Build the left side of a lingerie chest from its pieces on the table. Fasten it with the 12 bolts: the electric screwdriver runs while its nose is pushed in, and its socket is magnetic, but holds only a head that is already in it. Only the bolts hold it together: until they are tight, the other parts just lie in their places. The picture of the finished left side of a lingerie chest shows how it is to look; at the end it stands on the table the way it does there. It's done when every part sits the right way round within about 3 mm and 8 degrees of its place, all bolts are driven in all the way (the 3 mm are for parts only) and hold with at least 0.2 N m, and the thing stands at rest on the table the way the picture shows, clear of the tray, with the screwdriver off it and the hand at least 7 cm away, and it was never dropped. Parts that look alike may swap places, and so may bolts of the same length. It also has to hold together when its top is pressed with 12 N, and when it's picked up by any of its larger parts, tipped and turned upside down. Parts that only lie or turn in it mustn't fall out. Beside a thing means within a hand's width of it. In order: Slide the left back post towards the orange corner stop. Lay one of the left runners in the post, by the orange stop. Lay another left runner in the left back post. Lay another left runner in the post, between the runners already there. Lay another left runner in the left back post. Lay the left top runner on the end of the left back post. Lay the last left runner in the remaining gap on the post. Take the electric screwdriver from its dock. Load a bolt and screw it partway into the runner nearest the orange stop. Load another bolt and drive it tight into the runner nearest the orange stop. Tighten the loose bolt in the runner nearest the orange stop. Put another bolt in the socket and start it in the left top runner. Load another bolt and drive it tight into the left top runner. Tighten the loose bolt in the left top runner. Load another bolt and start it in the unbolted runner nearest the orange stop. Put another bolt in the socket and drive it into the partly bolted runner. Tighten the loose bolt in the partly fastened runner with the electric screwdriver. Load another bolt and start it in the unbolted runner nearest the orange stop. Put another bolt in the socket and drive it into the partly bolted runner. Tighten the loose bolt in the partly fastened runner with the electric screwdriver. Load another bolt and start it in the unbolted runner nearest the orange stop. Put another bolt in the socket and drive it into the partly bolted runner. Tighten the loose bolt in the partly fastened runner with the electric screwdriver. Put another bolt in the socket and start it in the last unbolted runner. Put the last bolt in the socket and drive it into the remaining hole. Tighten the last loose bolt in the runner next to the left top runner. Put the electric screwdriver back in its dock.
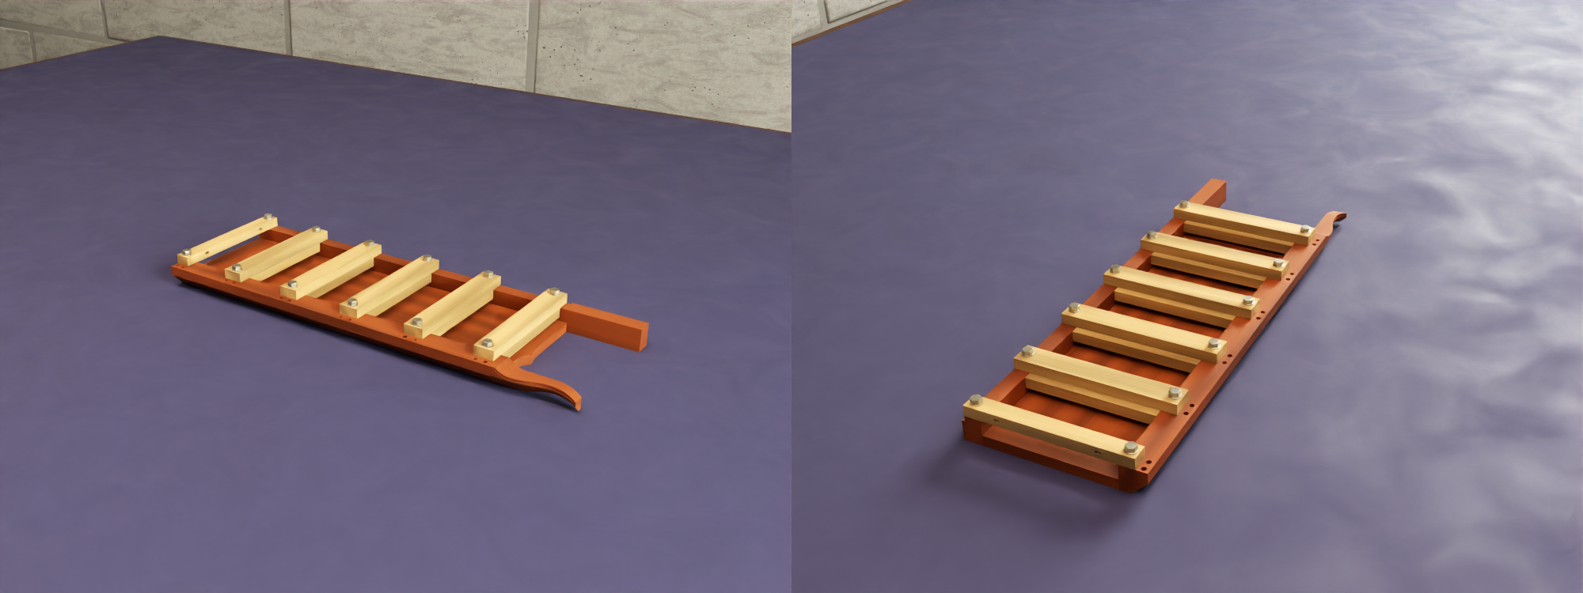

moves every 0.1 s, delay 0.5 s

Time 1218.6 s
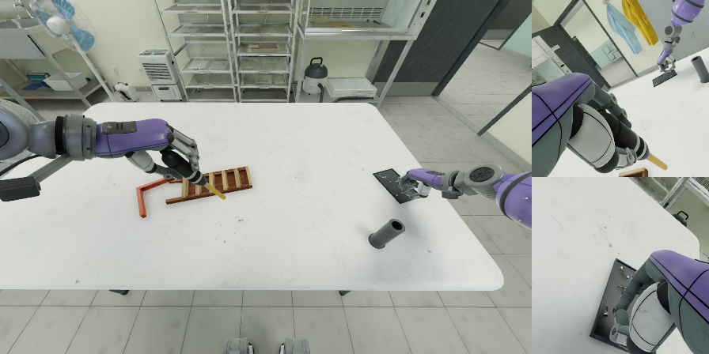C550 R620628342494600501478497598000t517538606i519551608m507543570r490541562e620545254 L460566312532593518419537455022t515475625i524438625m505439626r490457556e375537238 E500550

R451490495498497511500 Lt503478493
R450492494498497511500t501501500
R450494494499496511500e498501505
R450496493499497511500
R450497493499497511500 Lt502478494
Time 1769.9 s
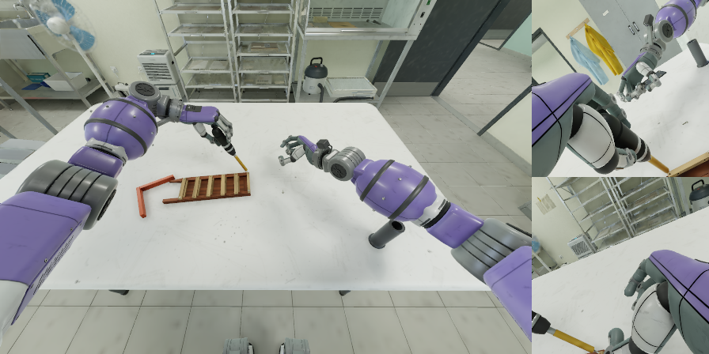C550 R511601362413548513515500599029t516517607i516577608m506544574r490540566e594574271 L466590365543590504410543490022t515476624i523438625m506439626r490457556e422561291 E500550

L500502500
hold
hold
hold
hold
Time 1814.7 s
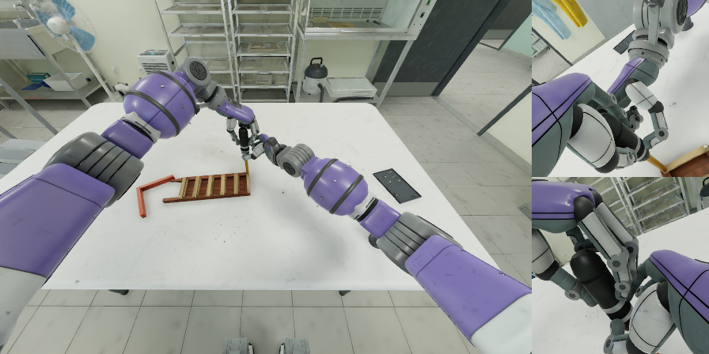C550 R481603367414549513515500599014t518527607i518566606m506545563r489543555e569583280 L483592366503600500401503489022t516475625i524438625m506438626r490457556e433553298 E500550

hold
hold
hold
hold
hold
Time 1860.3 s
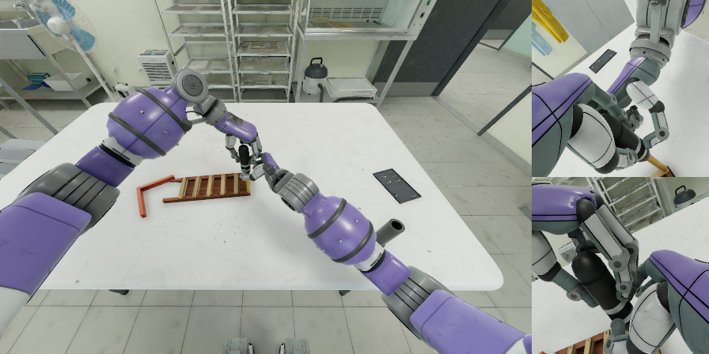C550 R483602346416548525528500596014t517527607i517567607m506545563r490543556e569598259 L485592345503600498400503501022t515476625i524438625m506439626r490457556e421562290 E500550

hold
hold
hold
Rt499520489 Lt501477493
hold
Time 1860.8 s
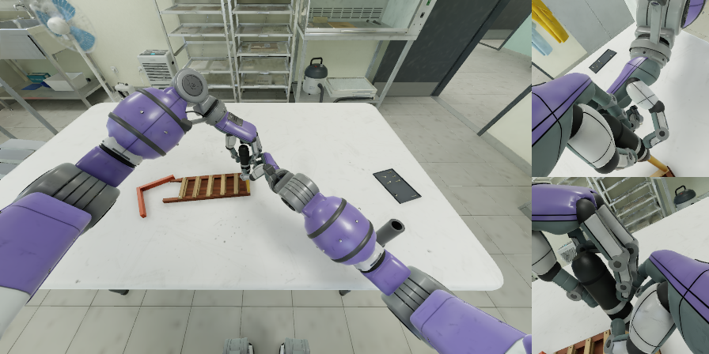C550 R483602346416548525528500596014t517527607i517567607m506545563r490543556e569598259 L485592345503600498400503501022t515476625i524438625m506439626r490457556e421562290 E500550

hold
hold
hold
hold
hold
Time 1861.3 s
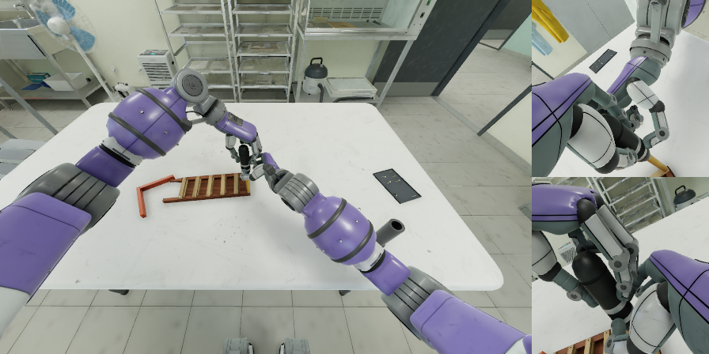C550 R483602346416548525529500596014t517527607i517567607m506545563r490543556e569598259 L485592345503600498400503501022t516476625i524438625m506439626r490457556e421562290 E500550

hold
hold
hold
hold
hold
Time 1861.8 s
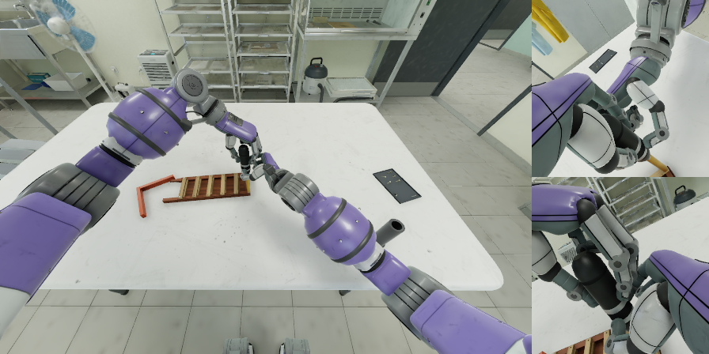C550 R483602346416548525529500596014t517527607i517567607m506545563r490543556e569598259 L485592345503600498400503501022t516476625i524438625m506439626r490457556e421562290 E500550

hold
hold
hold
hold
hold
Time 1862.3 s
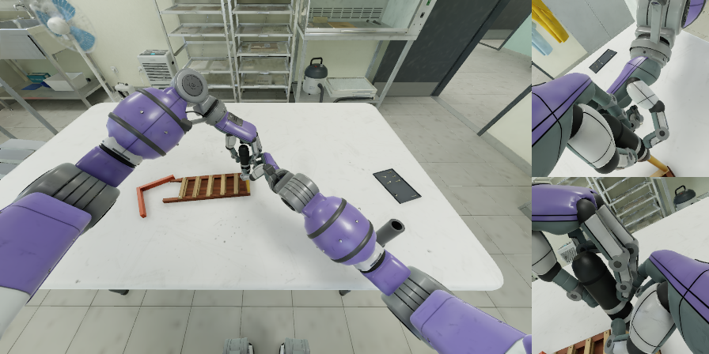C550 R483602346416548525529500596014t517527607i517567607m506545563r490543556e569598259 L485592345503600498400503501022t516476625i524438625m506439626r490457556e421562290 E500550

Rt498520488
hold
Rt499516492i503486494
Rt499506498i501495499
Rt500499500i499500500 Lt500477493
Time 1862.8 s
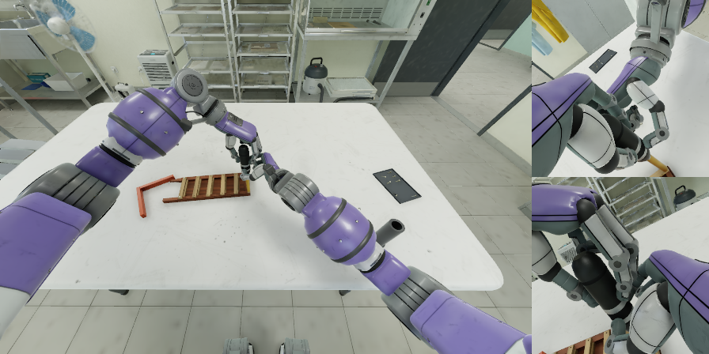C550 R483602346416548525529500596014t517527607i517567607m506545563r490543556e569598259 L485592345503600498400503501022t516476625i524438625m506439626r490457556e421562290 E500550

Rt499498500i499501500
Rt499498500i499502500 L500499500
Rt499497500i500503500 L500499500
Rt499494500i499506500m500499502r500499502 Lt501477493
Rt499493501m500499505r500499505
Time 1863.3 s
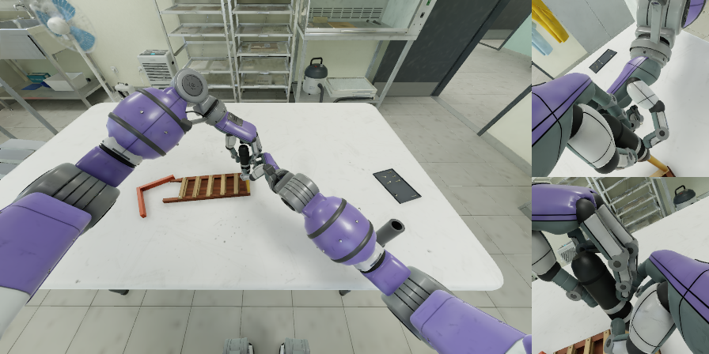C550 R483602346416548525529500596014t518527607i518567607m506545563r490543556e569598259 L485592345503600498400503501022t516476625i524438625m506439626r490457556e421562290 E500550

Rt499496500m500499506r500499505
Rt500499500m500500506r500499505
Rt500498499i500503500m500500506r500499505
R504500498t500498500i500504500m500500505r500499504
R508499497r500499503 Lt502477493
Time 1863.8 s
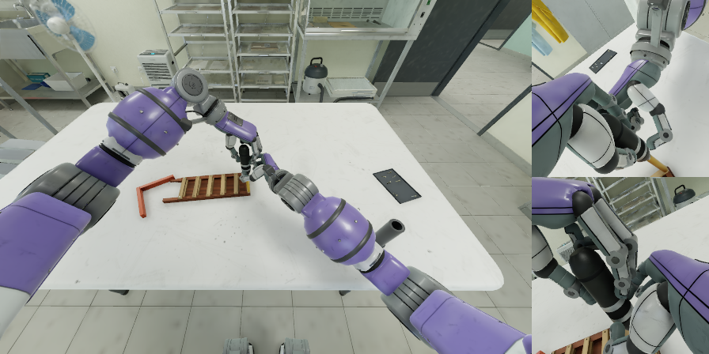C550 R483603346416548525529501596024t516520607i517573607m506544565r490543558e569598258 L485592345503600498400503501022t515475624i524438625m506439626r490457556e421562290 E500550

R515500496m500500502
R519500495r500499501 L498499500500500498500
R524501493 L488500499501500492500
R525499492t500504499i500497500e527492492 L477501498502499485500
R524500492501498498500t501509499i501492500 L470503497503499481500i499509497m499512494
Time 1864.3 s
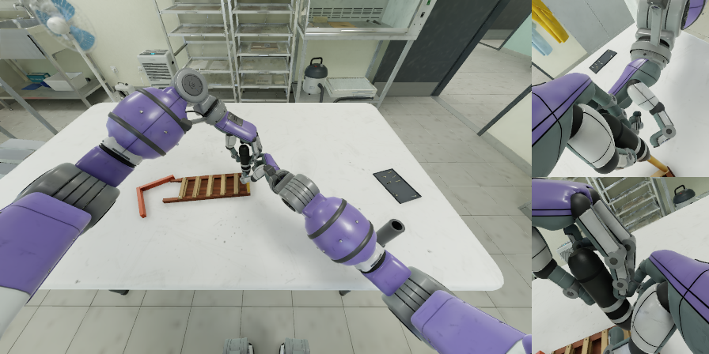C550 R485603345416548525529501596029t516517607i516577607m506544573r490541565e571598258 L485592345503600498400503501022t515475624i524438625m506439626r490457556e421562290 E500550

R521500494502496496500t501512500i501488501 L469506496502500480500
R518501497503492493500t501510500i501488500 L470509496502500480500t500478494
R516502499504489490500i500495500 L472510496502500481500i498509497
R514504501505487488500i500496500 L482507497501500488500
R512505501506486487500t500501500i500499500 L494501499
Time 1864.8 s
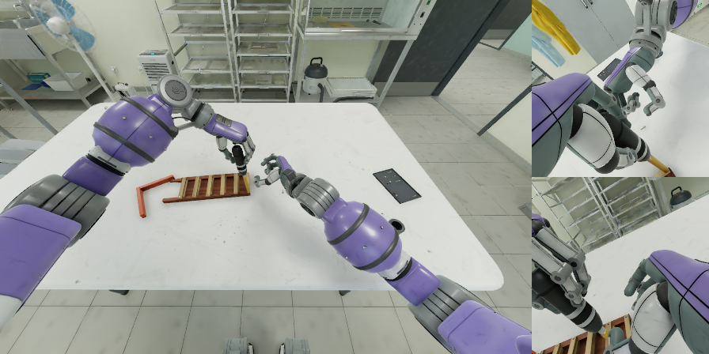C550 R496603342416549524528500596024t516520606i517575607m506544574r490540566e582594254 L478592344521598501402521501022t516475624i524437625m506439626r490457556e414567284 E500550

R512506502506486487500t500498499i501493498m500500499r500500499 L501495500
R511507503505486487500t501507496i503487494m500500497r500500497 L502492501
R509507503505486487500t502515492i504482490 L500490500
R508507504505486487500t501514494i502488493m500500497r500500497 L499489499t501477493e495494501
R507507504505486487500t500496503i498510505m500500502r500500503 L500489499
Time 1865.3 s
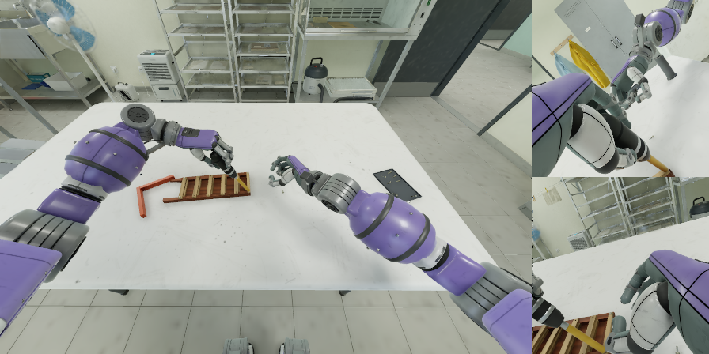C550 R504605341423562514508488599009t517530606i518564608m506544574r490540566e595583259 L469595343545589503410545502022t515475624i524438625m505439625r490457556e409573275 E500550

R506506505505486488500t499494503r500500503 L500491500
R506508505505486488500t499493504 L500498500
R506509505505485487500m500500502 L500504500
R504510505505485487500
R504510505505485488500
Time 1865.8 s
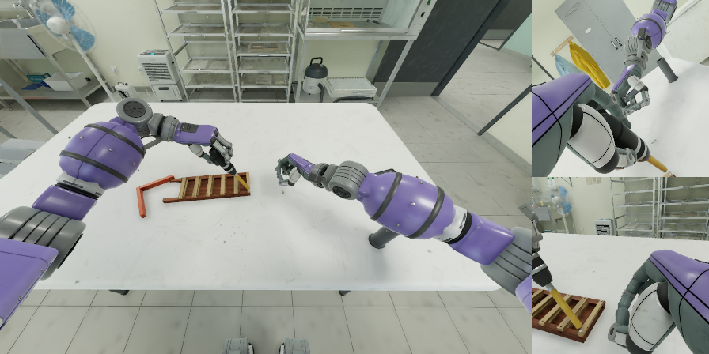C550 R509610342437578503480480596000t518539602i520552603m507544571r490540563e601569268 L469590343544590503410544502022t515475624i524438625m505439625r490457556e408571276 E500550

R503511505505485488500 L500500500
R503511504505485488500
R502511503505485488500
R502512503505485488500
R502513504505485488500
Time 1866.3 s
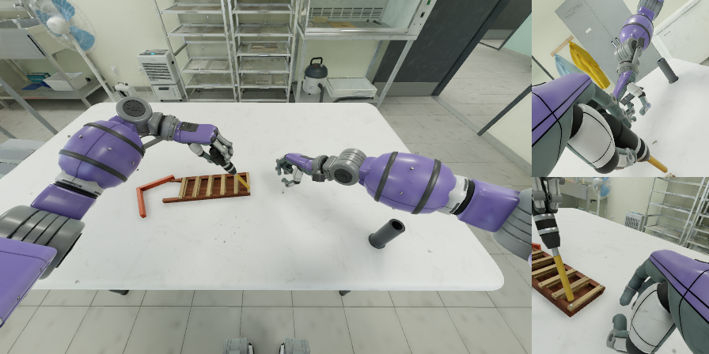C550 R512615344455589497452479586006t517532606i518562607m507544575r490540566e600558278 L469591343544590503410544502022t515475624i524438625m505439625r490457556e408571276 E500550

R502515504505485488500
R502515504505485489500
R501515503505486490500
R500514502505488491500e488500508
R501515500504489492500
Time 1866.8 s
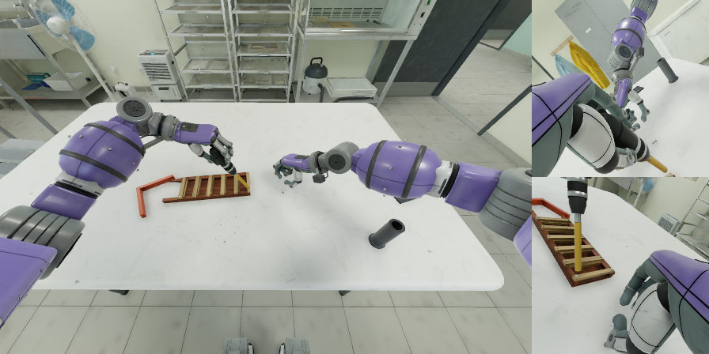C550 R514621346476597496428485568006t517532606i518562607m507544575r490540566e595555284 L469591343544590503410544502022t515475624i524438625m505439625r490457556e408571276 E500550

R501514501503493494500
R501514500501496496500 Lm500511495
R500508500
hold
R500500500501500500500
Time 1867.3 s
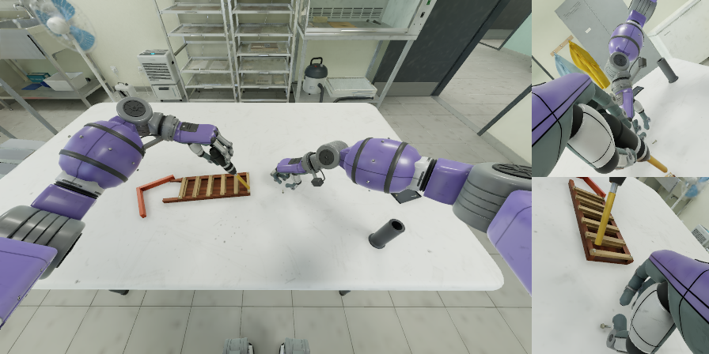C550 R515628348493600500413493549006t517532606i518562607m507544575r490540566e590557287 L469591343544590503410544502022t515475624i524438625m505439625r490457556e408571276 E500550

hold
hold
hold
hold
hold
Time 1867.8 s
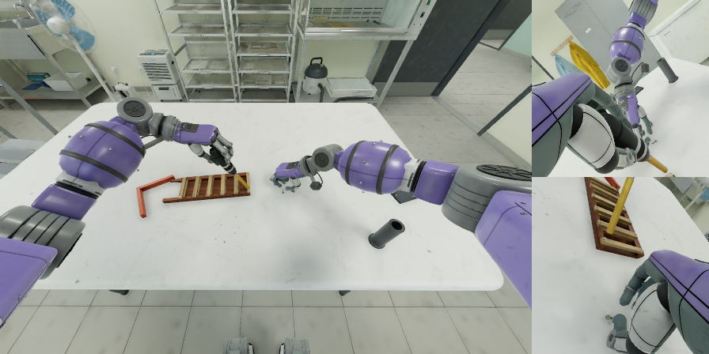C550 R516633348497600502410497544006t517532606i518562607m507544575r490540566e587558288 L469591343544590503410544502022t515475624i524438625m505439625r490457556e408571276 E500550

Li498509497
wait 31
Lt500478493
hold
hold
hold
Lt502478494
hold
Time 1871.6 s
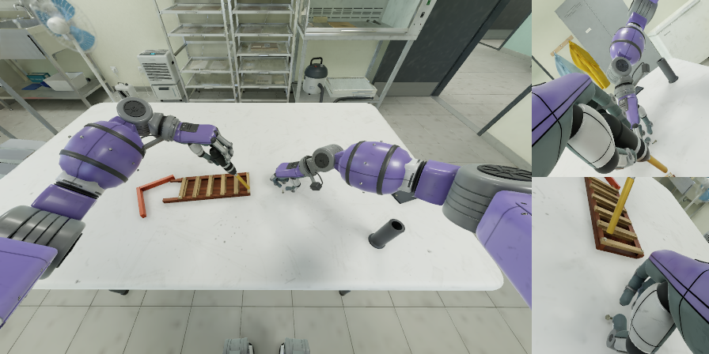C550 R516633348497600502410497544006t517532606i518562607m507544575r490540566e587558288 L469591343544590503410544502022t515475624i524438625m505439625r490457556e408571276 E500550

hold
hold
hold
hold
hold
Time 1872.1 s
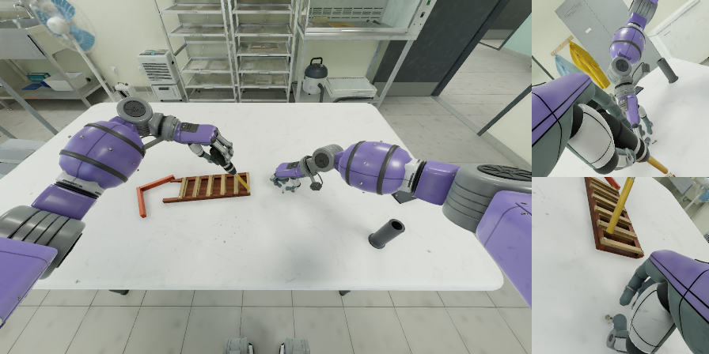C550 R516633348497600502410497544006t517532606i518562607m507544575r490540566e587558288 L469591343544590503410544502022t514475624i524438625m505438626r490457556e408571276 E500550

hold
Li498510497
hold
hold
hold
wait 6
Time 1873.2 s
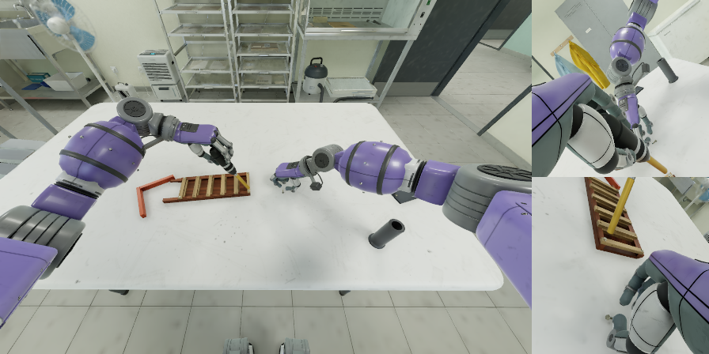C550 R516633348497600502410497544006t517532606i518562607m507544575r490540566e587558288 L469591343544590503410544502022t514475624i523438625m505439625r490457556e408571276 E500550

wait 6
Lt503478493
hold
hold
hold
Lt501478494
hold
hold
hold
hold
R500501500500499500500 L501498498
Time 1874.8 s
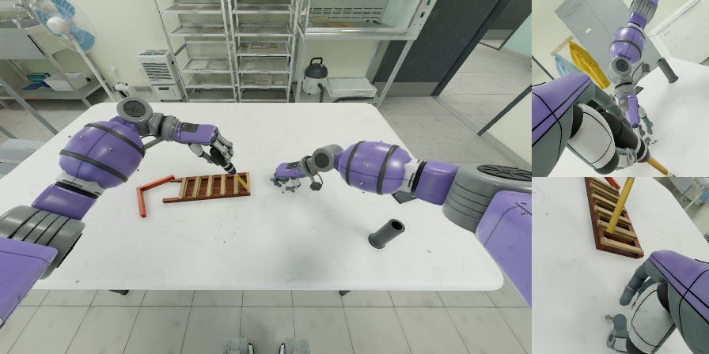C550 R516633348497600502410497544006t517532606i518562607m507544575r490540566e587558288 L469591343544590503410544502022t515475624i523438625m505439625r490457556e408571276 E500550

R500504501500495501500t500503499i500497499m500500498r500500499 L507492494500497500500
R500507501500491501500t501506498i501495498m500500497r500500497 L515486489500494500500
R500509501500490500500t501508497i501493497m500500497 L524478483499489500500
R499509501499491500500t500498501i500502501m500500501r500500501 L529472479498486500500
R500508500499494500500i499504502 L531470477498483500500
R500507499 L531472478498482500500
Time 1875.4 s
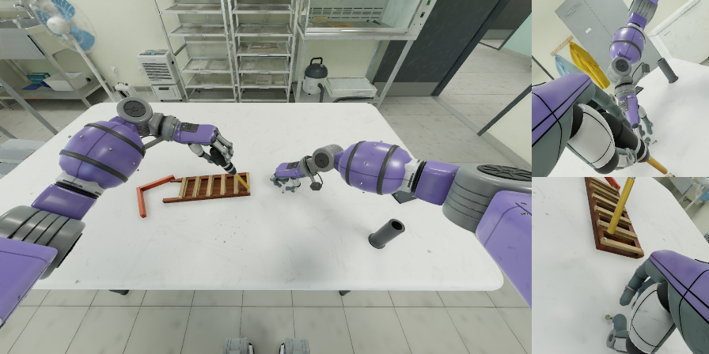C550 R516633348497600502410497544006t517532606i518562607m507544575r490540566e587558288 L469591343544590503410544502022t515475624i523438625m505439625r490457556e408571276 E500550

R501505500 L533472478498483500500
R500504501 L532472479498484500500
R500504501 L527476483498487500500
R499503500 L522480486499490499500i499510496
R500502499 L517485489499493499500
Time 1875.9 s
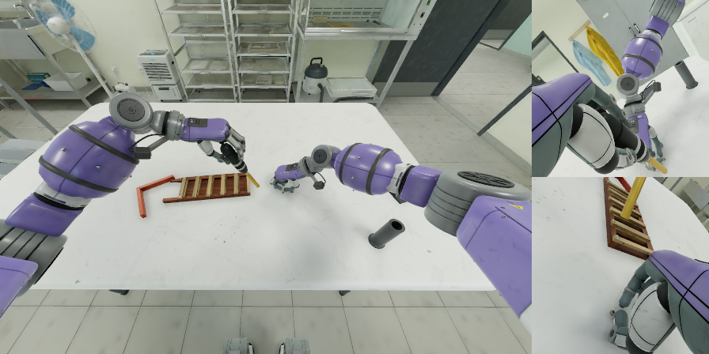C550 R516638348496600500405496530003t518534606i518561607m507544574r490540565e582563288 L482579334541590511412543480022t515475624i523438625m505439625r490457556e401571269 E500550

L513489493499495499500
L508493497
hold
Rt500500501
hold
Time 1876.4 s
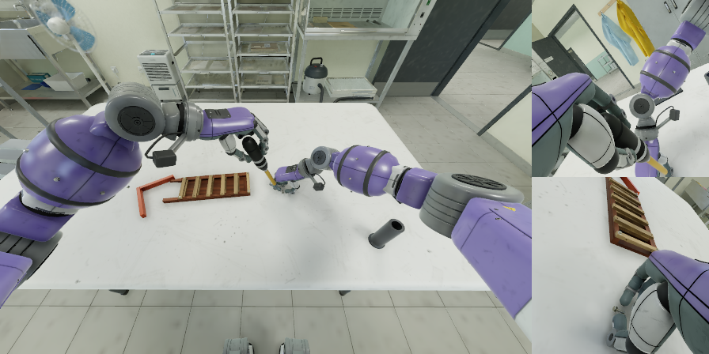C550 R516639349496600501405496530005t518533606i518561608m507544574r490540566e581564288 L496567325537591518419541459022t515475624i524438625m505439625r490457556e403569273 E500550

hold
hold
hold
hold
hold
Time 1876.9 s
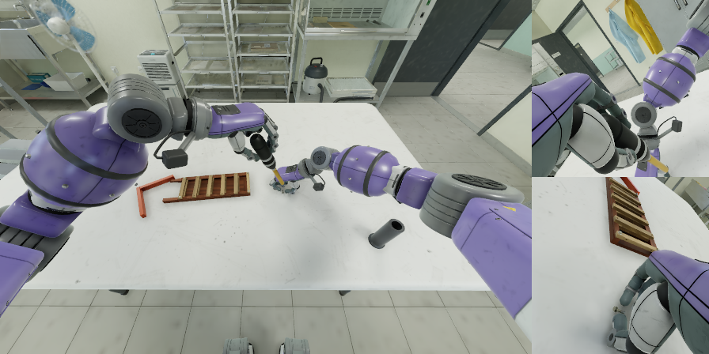C550 R516639349496600501405496530005t517533606i518561608m507544574r490540566e581564288 L499565324537591519420542456022t515475624i524438625m505439625r490457556e405569275 E500550

Rt500503500i500497500
Rt500504500i500495500
hold
Rt500503500i500495500
Ri500495500
hold
Rt500502500i500496500
hold
Rt500503500
R500500499t501500500i500499500
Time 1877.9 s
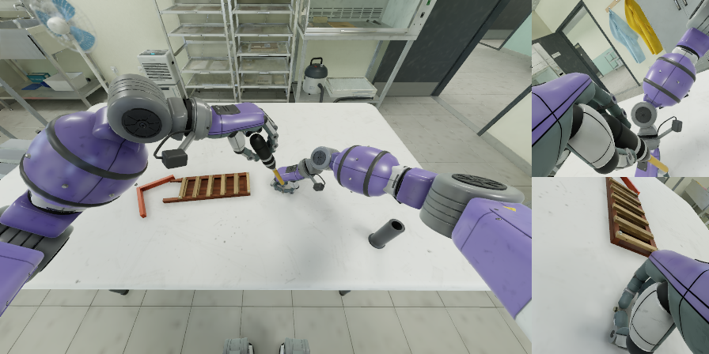C550 R516639349496600501405496530000t517537606i519556607m507544574r490540566e581564288 L499565324537591519420542456022t515475624i524438625m505439625r490457556e405569274 E500550

R500498499t501502498i501497498m500500498r500500498 Li498510497
R500496500t501504497i501495497m500500497r500500497
R500493501m500500497
R500492500t500505498m500500497r500500497
R500492500m500500497r500500497
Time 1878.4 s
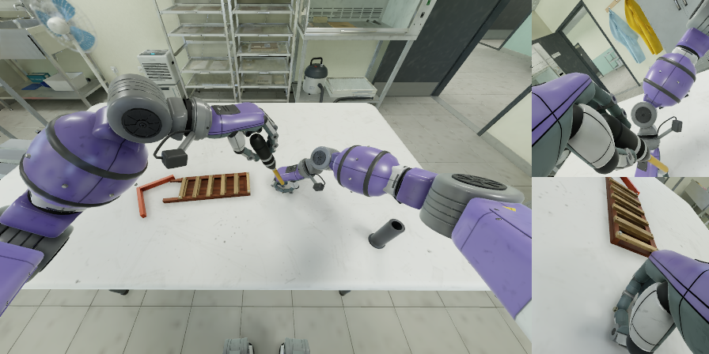C550 R516639349496600501405496530000t517538606i519552608m507544574r490540566e581564288 L499565324537591519420542456022t515475624i524438625m505439625r490457556e405569275 E500550

R500495500m500500497
R500497500i501495497m500500497r500500497
Rm500500497
R500500500m500500497r500501497
Rm500500497
